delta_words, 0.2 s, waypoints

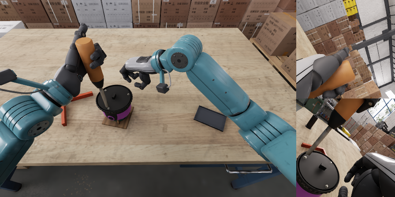R -53 354 363, -22 97 13, -84 -26 48, 4, tips 17 33 107, 18 61 108, 6 44 74. L -84 177 298, 92 -35 18, 15 -12 -98, 0, tips 66 -96 78, 20 -28 80, 4 -26 67. Base. Head 0 50. Camera 501, 0 77 64, 100 0 0

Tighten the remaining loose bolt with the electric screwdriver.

R right 0 close 1t500499500i500500501m500500500 L right 1 near 1 tipaway 0t499500502i501499489m500496493
